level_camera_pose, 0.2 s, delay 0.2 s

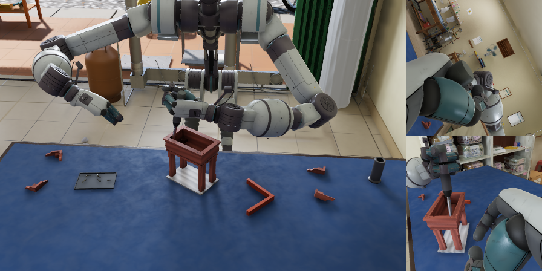R -313 792 1310, 49 79 36, 67 -8 -74, 2, tips 24 42 133, 27 75 135, 9 54 93. L -134 682 1321, -68 -21 70, 72 1 70, 0, tips 48 -77 128, 30 -51 81, 8 -50 81. Base. Camera 1803, 0 55 83, 100 0 0
R422698578549579536567492426002t500500500i500500500m500500500 L467670580432479570572501570000t500500500i500500500m500500500 B500500500

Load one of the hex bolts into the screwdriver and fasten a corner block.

R422698577549579536567492426002t500501500i500499500m500500499 L467671580432479570572501570000t499497498i501494491m500493492
